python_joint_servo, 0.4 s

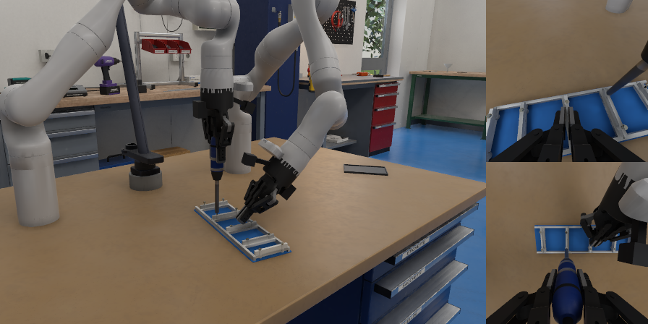R joints 92 48 81 99 -49 77 -104, 367 -6 183, 0 0 -100, 97 -24 0, 31. L joints 7 53 -14 96 -44 47 -47, 454 7 50, -27 -61 -74, -91 41 0, 4. Camera 1093 -584 408, -71 65 -26, 67 74 1
right.servo_j([1.602, 0.833, 1.422, 1.732, -0.848, 1.352, -1.822])
right.gripper.move(0.031)
left.servo_j([0.119, 0.926, -0.242, 1.680, -0.764, 0.828, -0.821])
left.gripper.move(0.004)

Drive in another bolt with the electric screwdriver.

right.servo_j([1.602, 0.838, 1.417, 1.743, -0.856, 1.340, -1.815])
right.gripper.move(0.000)
left.gripper.move(0.007)
